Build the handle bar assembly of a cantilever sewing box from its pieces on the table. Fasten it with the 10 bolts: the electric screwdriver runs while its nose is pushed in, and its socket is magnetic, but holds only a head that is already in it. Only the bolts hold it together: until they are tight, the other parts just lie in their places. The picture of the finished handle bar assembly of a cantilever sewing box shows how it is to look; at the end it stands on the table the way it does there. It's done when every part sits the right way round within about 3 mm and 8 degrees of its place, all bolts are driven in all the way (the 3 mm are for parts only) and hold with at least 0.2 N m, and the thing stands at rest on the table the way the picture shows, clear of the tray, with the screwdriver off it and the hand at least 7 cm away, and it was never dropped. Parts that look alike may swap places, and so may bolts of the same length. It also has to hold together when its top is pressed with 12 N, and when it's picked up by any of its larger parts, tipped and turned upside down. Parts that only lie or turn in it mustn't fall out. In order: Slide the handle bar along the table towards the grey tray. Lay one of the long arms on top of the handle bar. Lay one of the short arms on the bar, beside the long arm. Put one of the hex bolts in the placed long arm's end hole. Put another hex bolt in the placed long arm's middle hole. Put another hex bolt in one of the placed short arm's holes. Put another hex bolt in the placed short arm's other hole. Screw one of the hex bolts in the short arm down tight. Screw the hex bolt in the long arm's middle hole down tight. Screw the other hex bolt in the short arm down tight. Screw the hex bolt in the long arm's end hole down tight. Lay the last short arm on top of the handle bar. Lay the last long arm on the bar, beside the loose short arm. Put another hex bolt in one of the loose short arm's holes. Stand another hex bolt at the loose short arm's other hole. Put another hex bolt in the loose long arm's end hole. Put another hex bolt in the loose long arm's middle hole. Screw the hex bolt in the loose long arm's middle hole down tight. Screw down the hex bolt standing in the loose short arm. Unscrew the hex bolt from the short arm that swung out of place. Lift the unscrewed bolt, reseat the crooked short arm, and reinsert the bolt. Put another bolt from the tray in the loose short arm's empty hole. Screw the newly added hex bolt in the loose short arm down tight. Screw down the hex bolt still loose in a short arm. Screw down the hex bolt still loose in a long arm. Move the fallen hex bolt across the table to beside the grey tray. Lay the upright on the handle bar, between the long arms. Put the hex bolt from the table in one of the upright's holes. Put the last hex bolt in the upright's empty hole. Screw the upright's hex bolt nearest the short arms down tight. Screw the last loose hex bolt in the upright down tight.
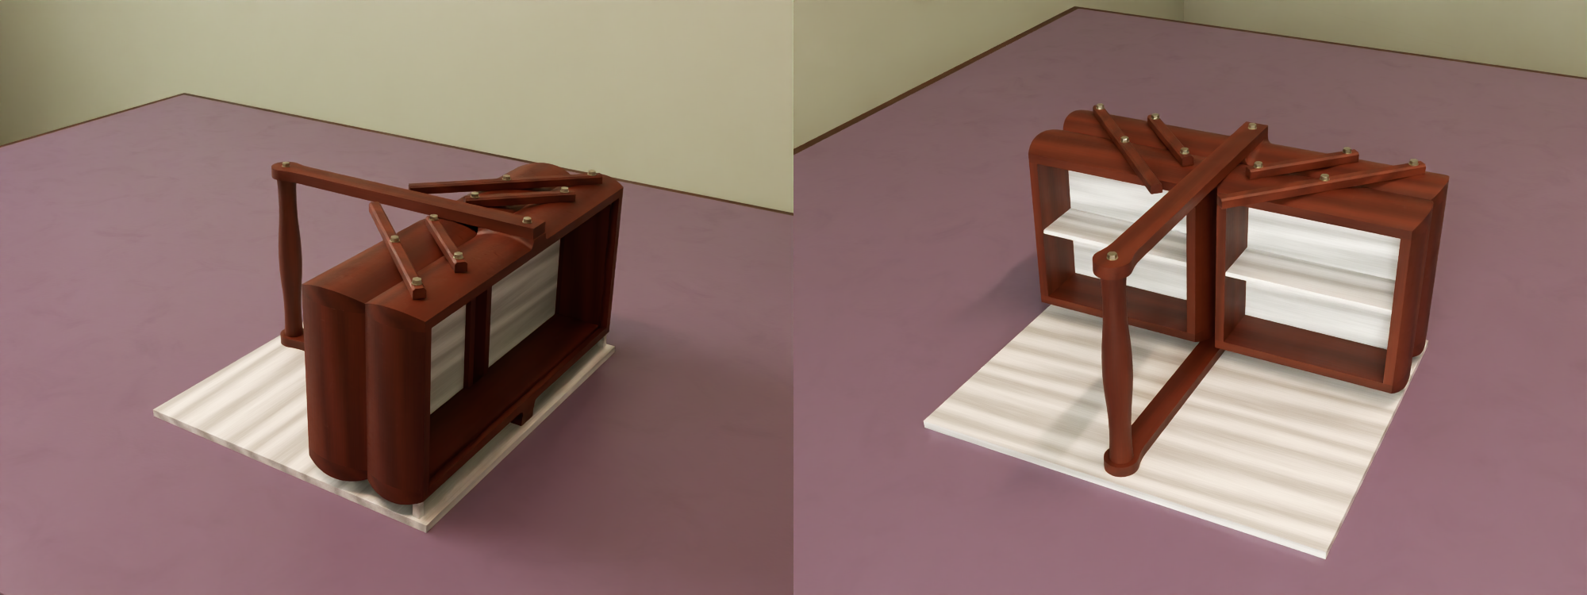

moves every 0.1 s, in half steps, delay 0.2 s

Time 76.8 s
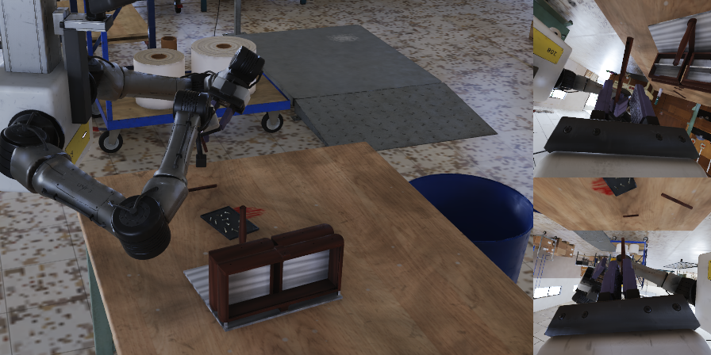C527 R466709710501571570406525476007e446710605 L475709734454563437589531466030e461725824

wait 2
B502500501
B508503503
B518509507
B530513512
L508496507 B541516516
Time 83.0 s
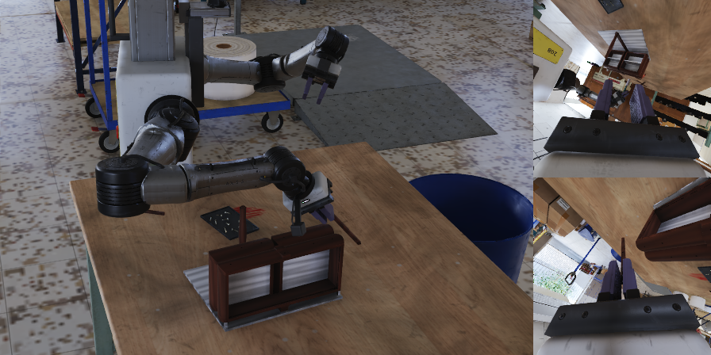C527 R542725638555579529416552516007e436682599 L539709779467563430594531483030e509725864

R502514395482516500500e486496504
R501514397479516500500
R502514398477514501500
R501514397476514503500
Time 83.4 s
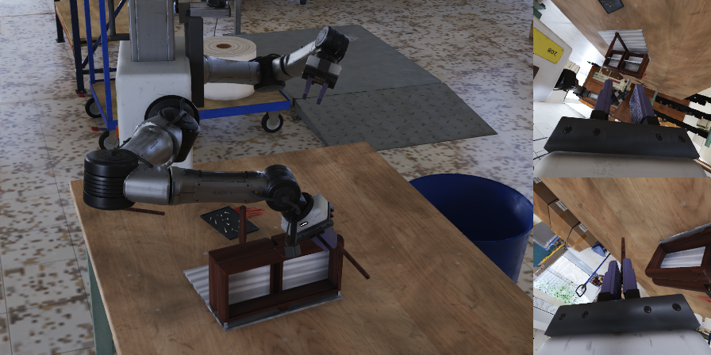C527 R542728611559581510419556519007e433681600 L539709779467563430594531483030e509725864

R501512397475514504500
R502512395475514504500
R502512395475514504500
R500512394475514504500e518508495
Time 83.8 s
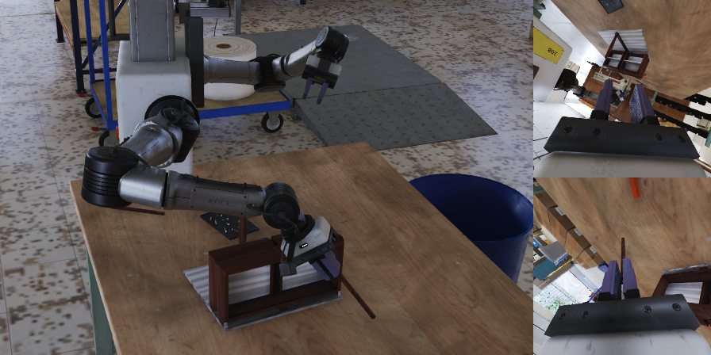C527 R542731591556582492420557517007e435679600 L539709779467563430594531483030e509725864

R498512394476514503500
R500510394476514503500
R500510394475514504500
R502510395475514504500
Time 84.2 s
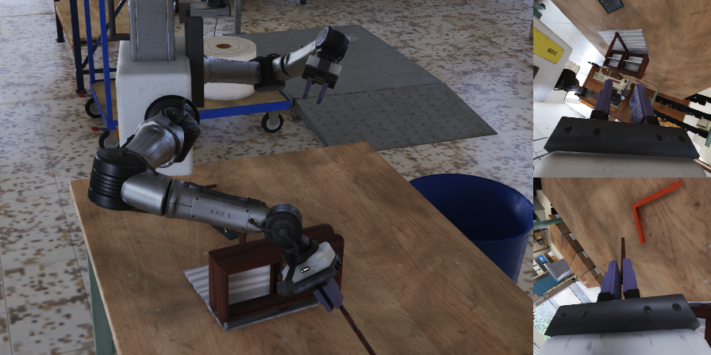C527 R542734567552580472420558515007e439680599 L539709779467563430594531483030e509725864

R503510396476514503500
R503508396476514503500
R502510395475514504500
R502510395475514504500
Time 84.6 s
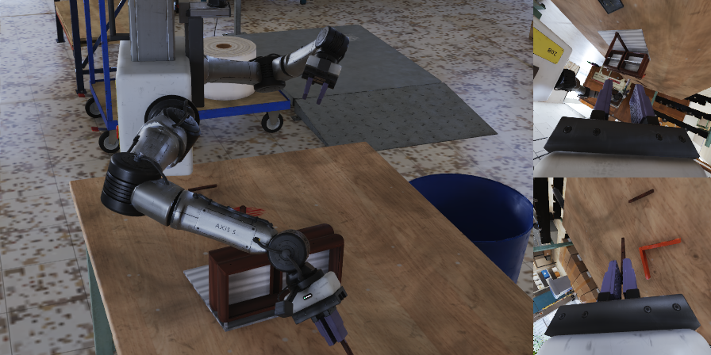C527 R542736544546575453419557513007e447684598 L539709779467563430594531483030e509725864

R503512396475514504500
R504512402476514503500
R500512409477512501500
R501508423480510501500
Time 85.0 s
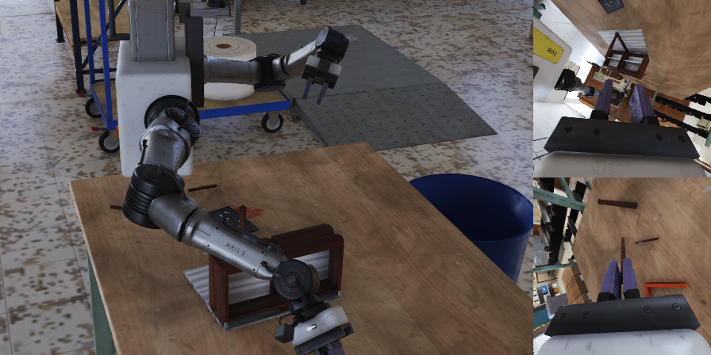C527 R541739520538567436418556511007e459691597 L539709779467563430594531483030e509725864

R502506440485508502500
R502504462490506502500
R500504479494504500500
R501502490
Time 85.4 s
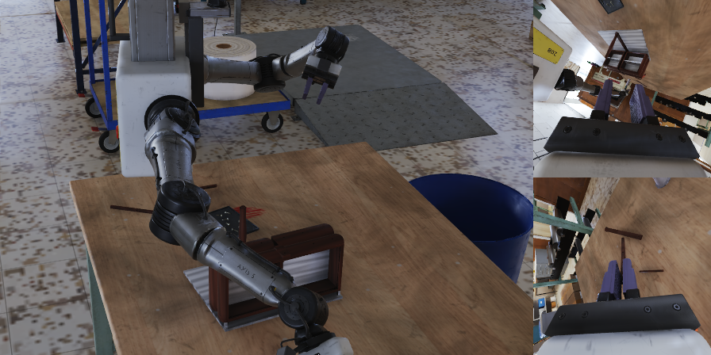C527 R541740504531558425418556509007e469699598 L539709779467563430594531483030e509725864

hold
hold
hold
hold
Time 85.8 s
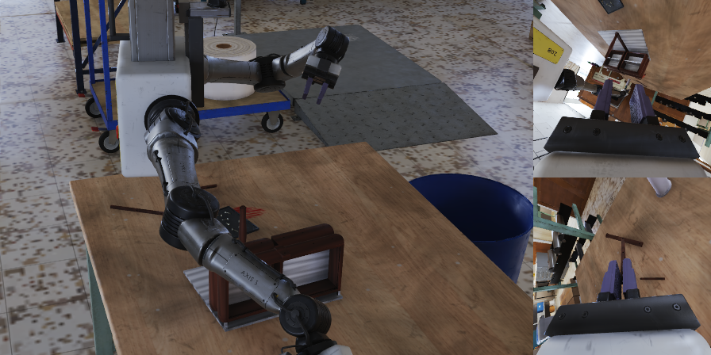C527 R541741503531557424418556509007e471700598 L539709779467563430594531483030e509725864

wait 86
R500506500 L500506500
R500518500e500520500 L500518500e500520500
R500534500e498538499 L500534500e501536498
R500548500e498552499 L500546500e503548500
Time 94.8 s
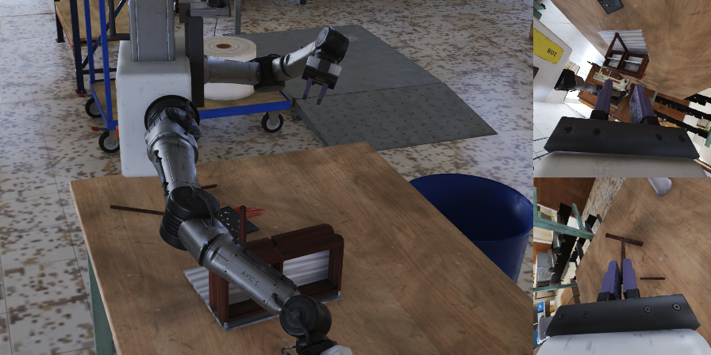C527 R541744503531557424418556509007e471701598 L539712779467563430594531483030e508727864

R500554500e498556499 L500554500e500554500
R502558501e498562499 L500560500e500562500
R500560500e498564499 L500558500e502560501
R500560500e498564499 L500552500e503554503
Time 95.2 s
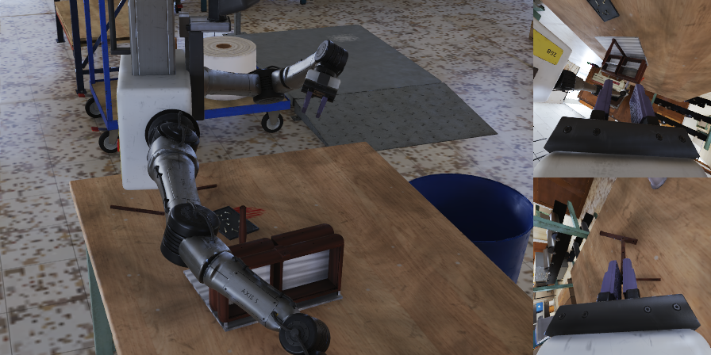C527 R541754503531557424418557509007e471712598 L539724779467563430594531483030e508739863

R502554501e500558500 L500542500e506544502
R503540503e500544500 L500528500e506530502
L500512500
hold
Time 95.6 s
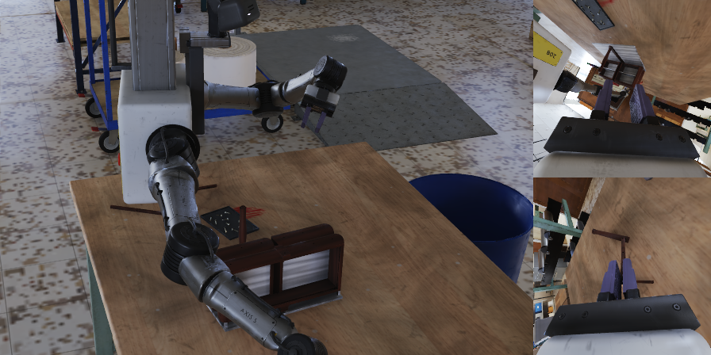C527 R541763503531557424418556509007e471723598 L539732779467563430594531483030e508748863

hold
hold
hold
hold
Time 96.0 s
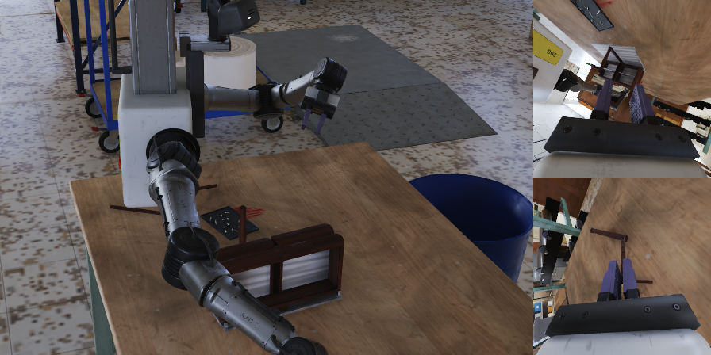C527 R541763503531557424418556509007e471723598 L539732779467563430594531483030e508748863

hold
hold
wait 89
R503502497
R505504494
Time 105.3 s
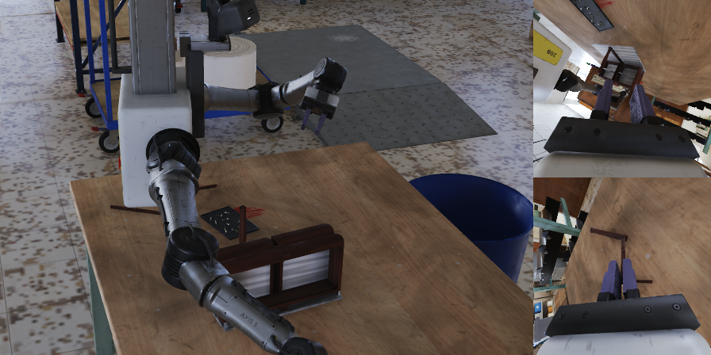C527 R541763503531557424418556509007e471723598 L539732779467563430594531483030e508748863

R507506492497500500500
R507506492
R505508491
R505506491498500499500
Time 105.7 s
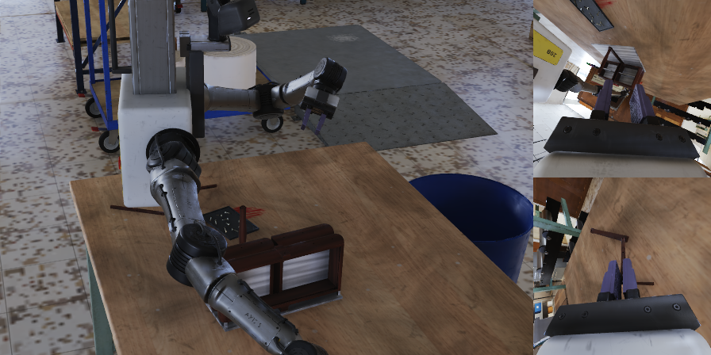C527 R542765501531556423418557508007e475721599 L539732779467563430594531483030e508748863

R507504492
R505506494
hold
hold
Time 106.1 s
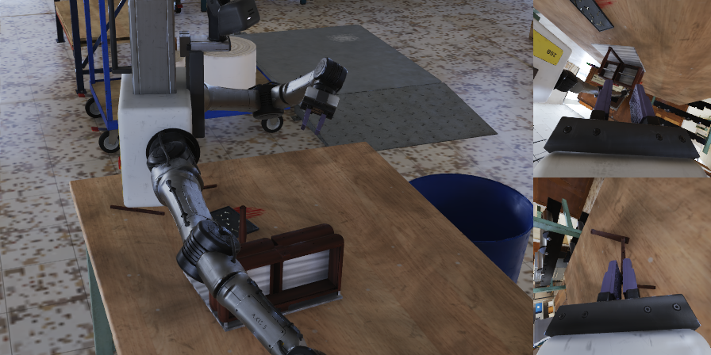C527 R543766500531555423418557508007e481721601 L539732779467563430594531483030e508748863

hold
hold
hold
hold
hold
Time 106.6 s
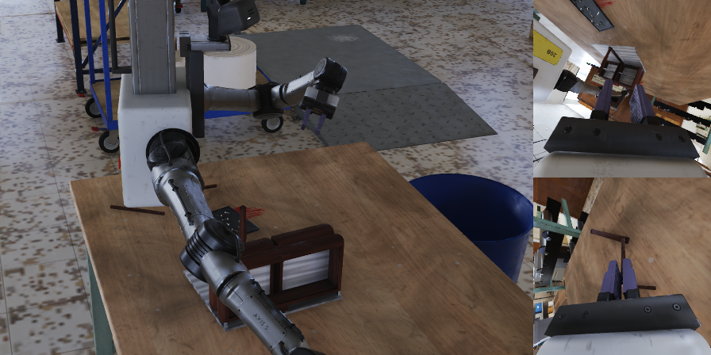C527 R543766500531555423418557508007e481721601 L539732779467563430594531483030e508748863

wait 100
R501502498
R503502497
R504502498
R503504500
R501504498
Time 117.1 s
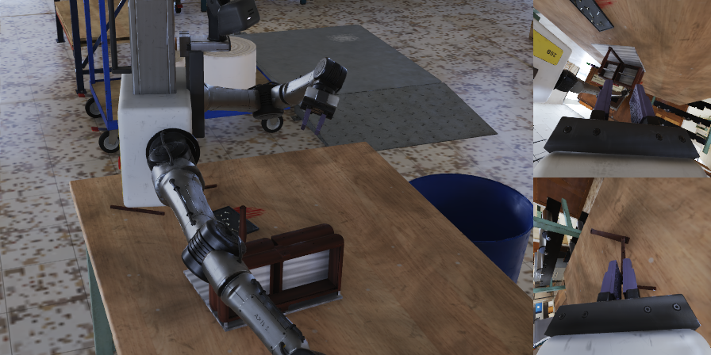C527 R544767499531555423418557508007e483721601 L539732779467563430594531483030e508748863

R500504497
R503502497
R504502498
R501504498e500510500
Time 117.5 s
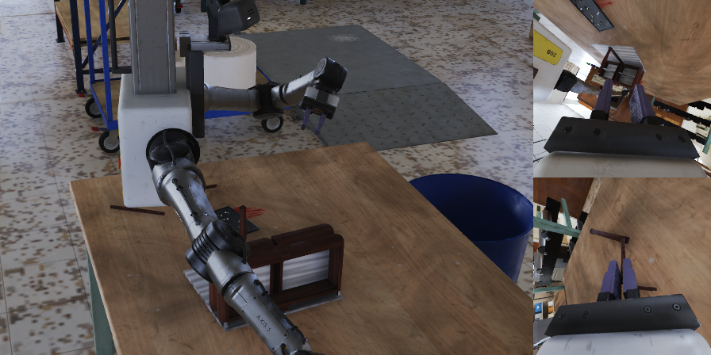C527 R544767499531556423418557508007e485722602 L539732779467563430594531483030e508748863

hold
R497504500
R497504503
R496504505
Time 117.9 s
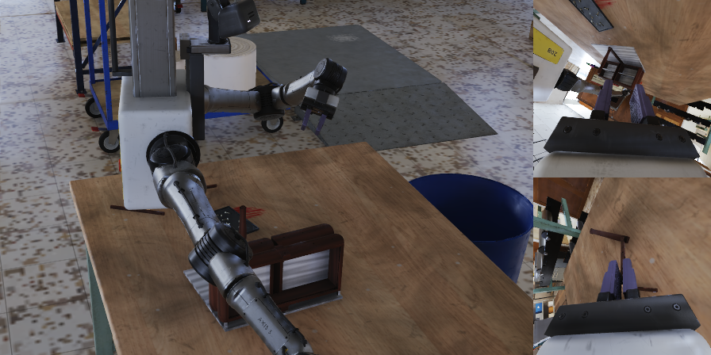C527 R544768499531555423418557508007e485724602 L539732779467563430594531483030e509749863

R492502509502498501500
R489502512504496501500
R487500512
R487500512503498503500
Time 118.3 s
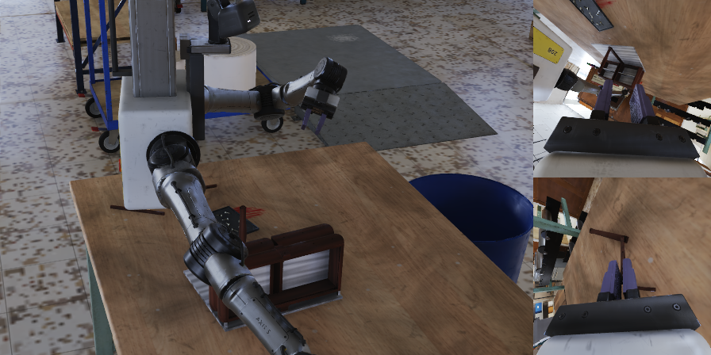C527 R543768500532556424418557507007e480722600 L539732779467563430594531483030e509749863

R488498514503496503500e461502490
R487498515506496502500e461500493
R485496514504496501500e463500494
R486498509
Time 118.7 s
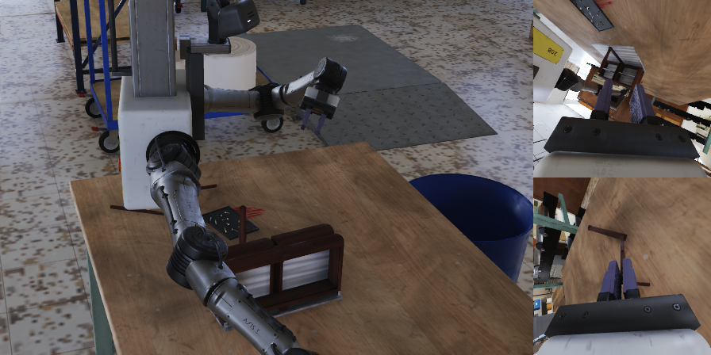C527 R541768503533558425417556507007e471723598 L539732779467563430594531483030e508748864

R491498508502498501500e477502496
Le504506498
Re496498499
hold
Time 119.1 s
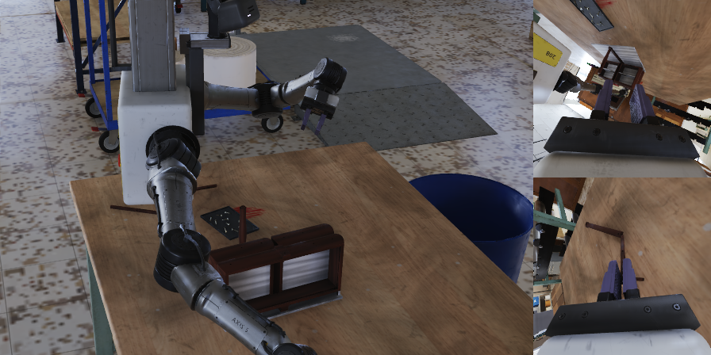C527 R538767505534560427417555506007e466725597 L539732779467563430594531483030e508748864

hold
hold
hold
hold
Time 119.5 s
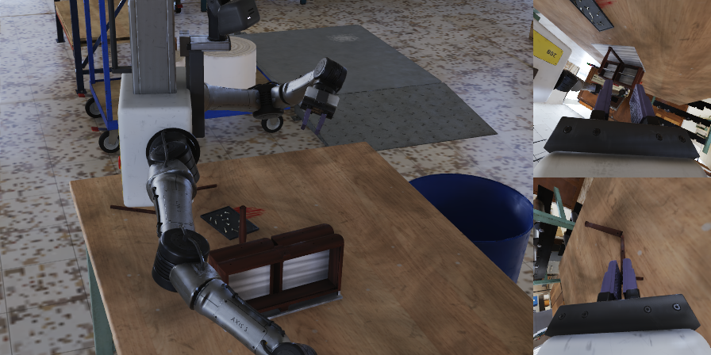C527 R538767505534560427417555506007e466724597 L539732779467563430594531483030e508748863

hold
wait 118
R500498500501500498500
R500494497
R501490496503500500500
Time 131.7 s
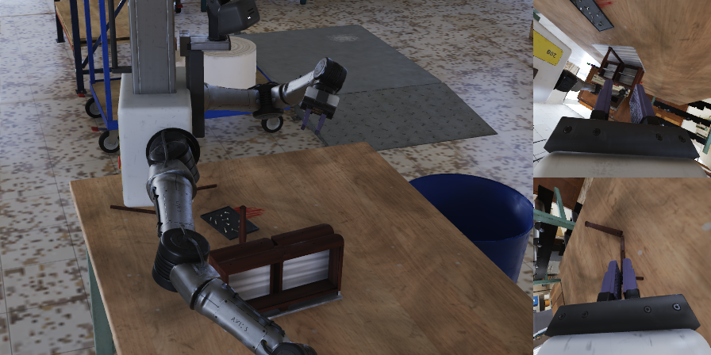C527 R538767505534560427417555506007e466724597 L539732779467563430594531483030e508748864

R505490494503502500500
R508492494501504498500
R511496491501504498500
R512498489503502500500
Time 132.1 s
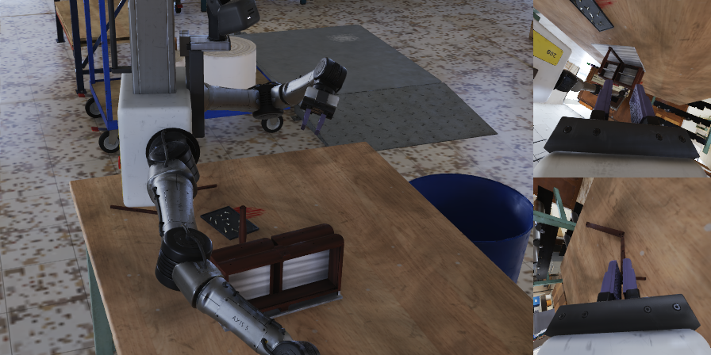C527 R540765503533561428417556509007e469723598 L539732779467563430594531483030e508748864

R513498488502502501500
R513498488502504501500
R513500488502504501500
R513500488500504500500
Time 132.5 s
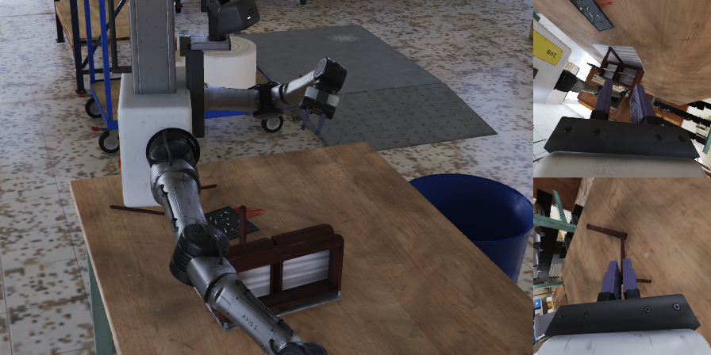C527 R542765501532562428417555511007e478722600 L539732779467563430594531483030e508748863

R511498491
R508498494500502500500
R503500497
hold
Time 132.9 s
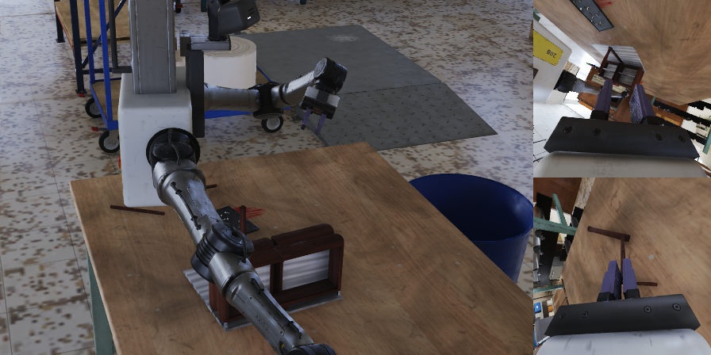C527 R544765499530562428418555513007e488724603 L539732779467563430594531483030e508748863

hold
hold
hold
hold
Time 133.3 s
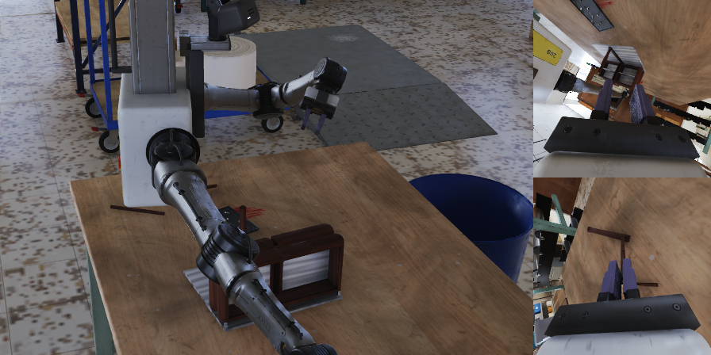C527 R544765499530562428418555513007e489725604 L539732779467563430594531483030e508748863

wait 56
R500502500
R502504501
R502506501
R502506501
R500506500
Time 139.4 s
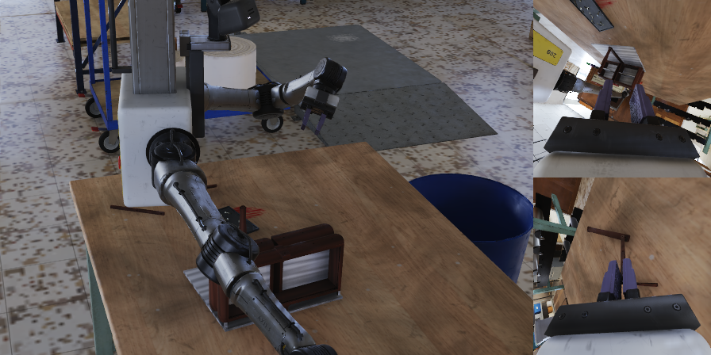C527 R545766499530562428418555513007e489725604 L539732779467563430594531483030e508748864

R500504503502500501500
R498502506504498501500
R495500506506496500500
R493498508507496501500
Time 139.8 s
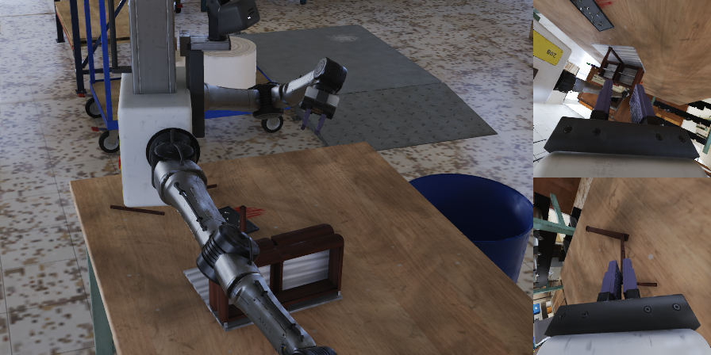C527 R544766500531563429417555513007e488725603 L539732779467563430594531483030e508748864

R492496509509498502500
R492496509510496504500
R492496509510496504500
R491494511513496503500
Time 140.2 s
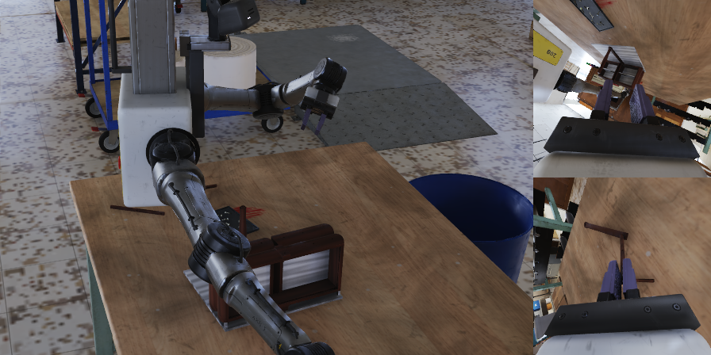C527 R543765501532567433416553514007e484722602 L539732779467563430594531483030e508748864

R488494511513494503500
R488494508511494502500
R491494508511494502500
R492494506510496504500
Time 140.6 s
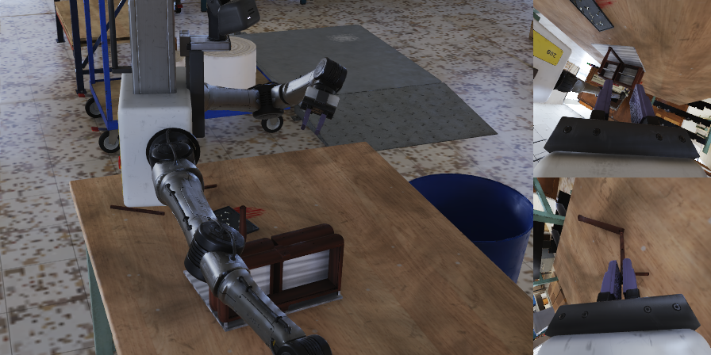C527 R540764503533574441415550515007e482721601 L539732779467563430594531483030e508748864

R495494506509496502500
hold
hold
hold
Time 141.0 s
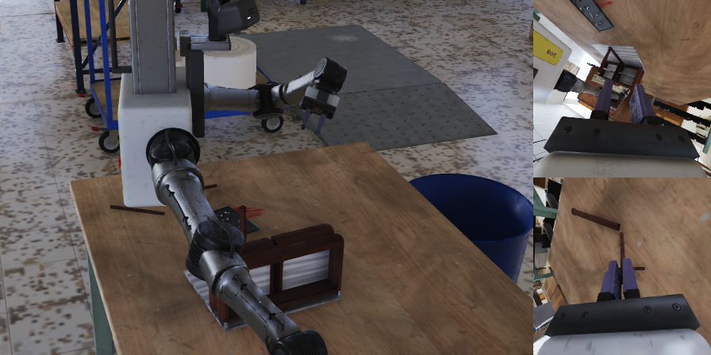C527 R539763505533577445414548515007e483721601 L539732779467563430594531483030e508748864

hold
hold
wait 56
R504496501494504500500
R510494501489508498500
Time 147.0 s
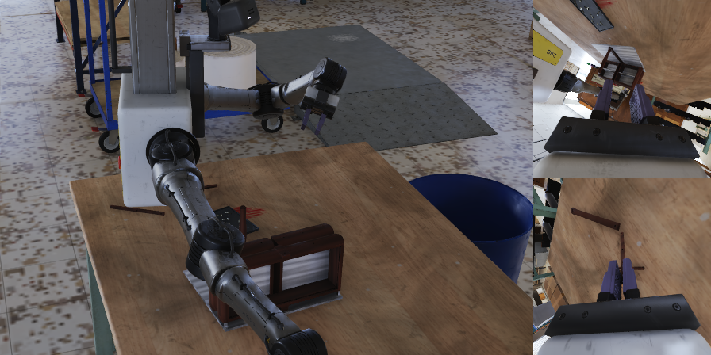C527 R539763504533577445414548516007e483721601 L539732779467563430594531483030e508748864

R511498496488508495500
R511506494488506495500
R514510491488506495500
R514510491490504496500
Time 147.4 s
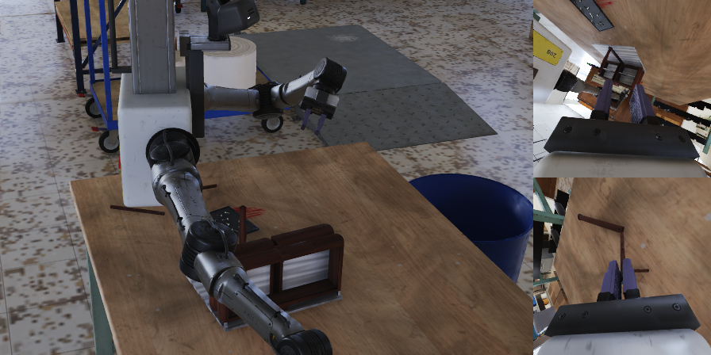C527 R542763503531570436416552516007e480721600 L539732779467563430594531483030e508748864

R511508491491502498500
R507506492493502496500
R504502495
hold
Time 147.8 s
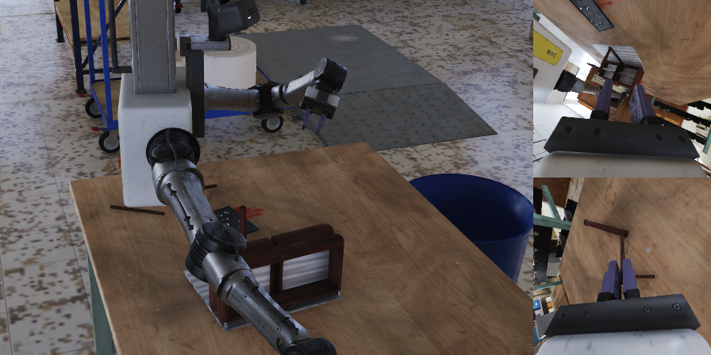C527 R544765502532566432418555514007e483722602 L539732779467563430594531483030e508748864

hold
hold
hold
hold
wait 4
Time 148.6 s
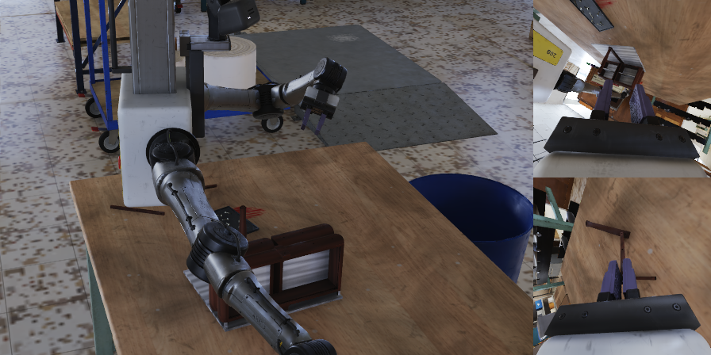C527 R544765502532566432418555514007e484722602 L539732779467563430594531483030e508748864

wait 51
R500502500
R500504500
R500506500
hold
R498504499
R498504499
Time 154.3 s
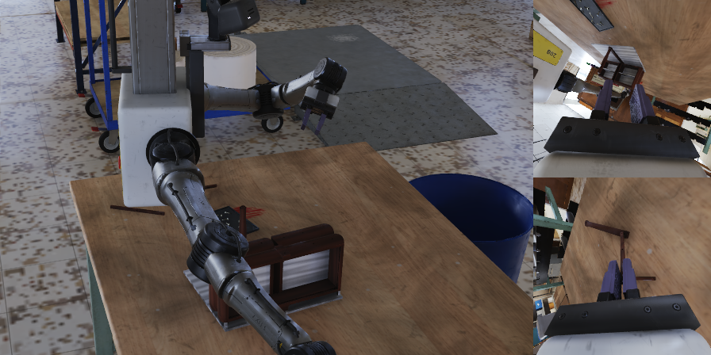C527 R544766502532566432418555514007e484723602 L539732779467563430594531483030e508748864

R498504499
R500504500
hold
hold
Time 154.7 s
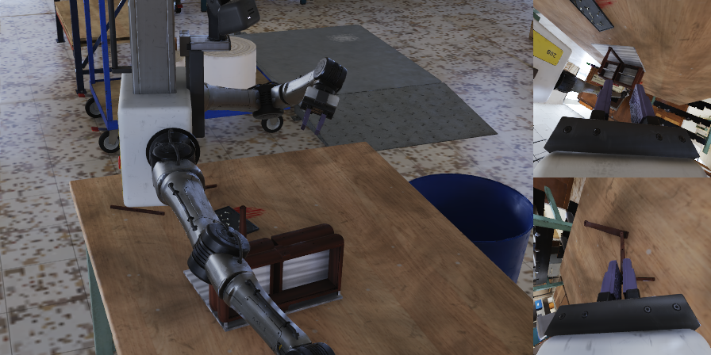C527 R544767501532565431418555514007e485723602 L539732779467563430594531483030e508748864

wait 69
R499500502502500501500
hold
R500502500503498500500
R499502502503498500500
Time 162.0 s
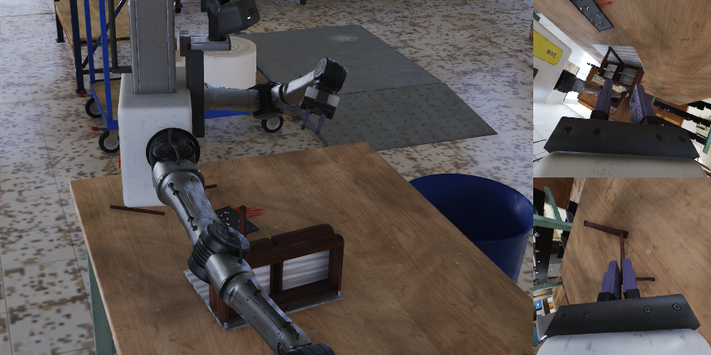C527 R544767501532566432418555514007e485723602 L539732779467563430594531483030e508748864

R497500503504496501500
R495498506507494501500
R489498509511492502500
R484496512513490503500
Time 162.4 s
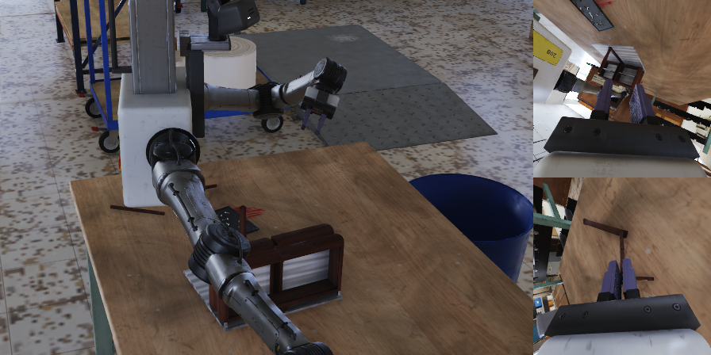C527 R543766502534567434417554513007e484723602 L539732779467563430594531483030e508748864

R480494514514488505500
R478490513516488506500
R478490513516486506500
R475490513517486507500
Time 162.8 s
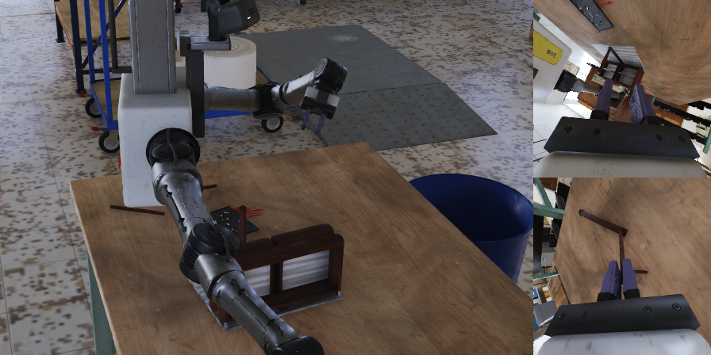C527 R540765504537574444415551511007e479721600 L539732779467563430594531483030e508748864

R471490512516484509500
R472492513516484509500
R477494514515486508500
R488496511509492505500
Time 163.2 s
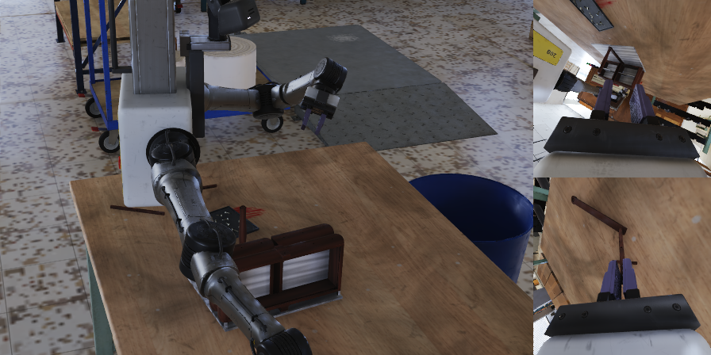C527 R533762507539583459411545506007e480720600 L539732779467563430594531483030e508748864

hold
hold
hold
hold
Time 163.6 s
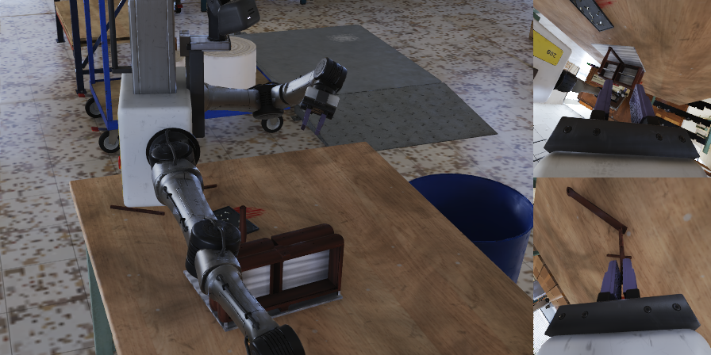C527 R532761508539584462410544505007e482720601 L539732779467563430594531483030e508748864

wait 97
R499502502
R497504503
R496504505501500498500
R496506505501498498500
R495504506
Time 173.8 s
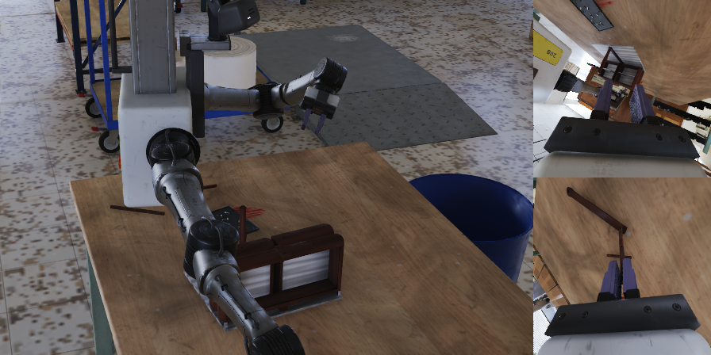C527 R532762508540583462411545505007e478720600 L539732779467563430594531483030e508748864

R495504509503498503500
R492504509504496501500
R488502511504494501500
R482500514506494502500
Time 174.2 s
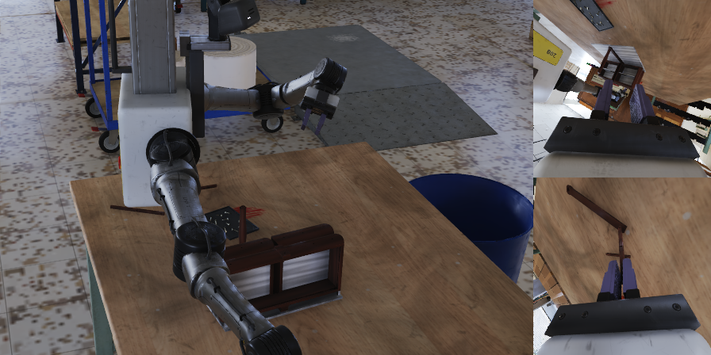C527 R531762509541584464411545503007e474720599 L539732779467563430594531483030e508748864

R477500517507494504500
R474500520506492502500
R470500522506492502500
R470500522507492504500
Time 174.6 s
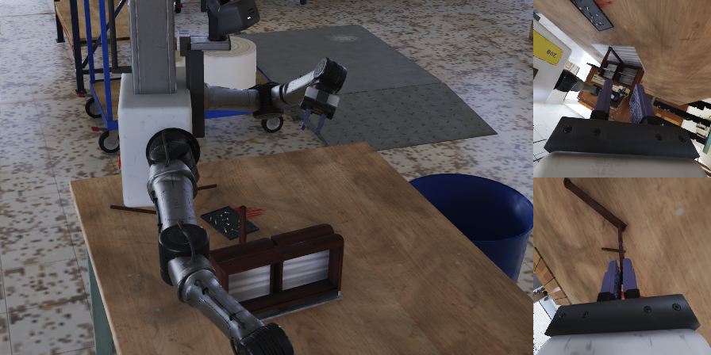C527 R527762512541585468410544500007e465722597 L539732779467563430594531483030e508748864

R470500522507494504500
R470500522507494504500
R467502522507492504500
R466502523507492504500
